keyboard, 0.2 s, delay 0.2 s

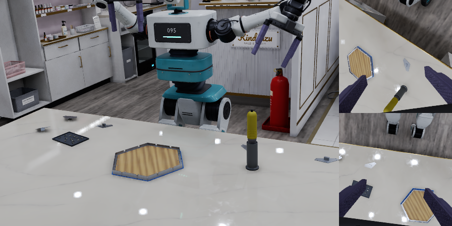R -201 256 1837, 0 100 0, 87 0 -49, 128. L 366 380 1630, -46 88 -7, 87 47 14, 128. Base. Camera 721, -2 34 94, 100 7 0

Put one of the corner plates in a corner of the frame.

L> a16 f46 s6 i2 e1 j1
